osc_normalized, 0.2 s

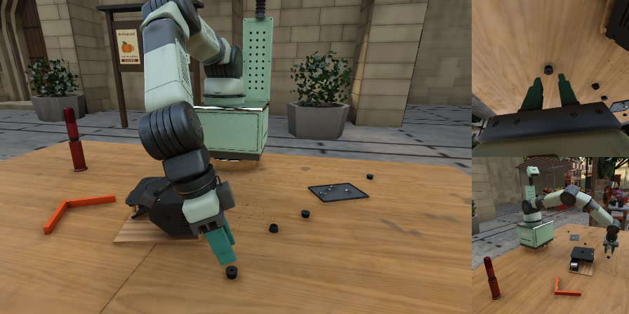R 579 130 60, -9 33 -94, -96 -28 0, 32. Camera 934 229 353, -92 -21 -32, -22 97 0

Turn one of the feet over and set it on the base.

[0.003, 0.005, -0.123, 0.000, 0.000, 0.000, 0.31]
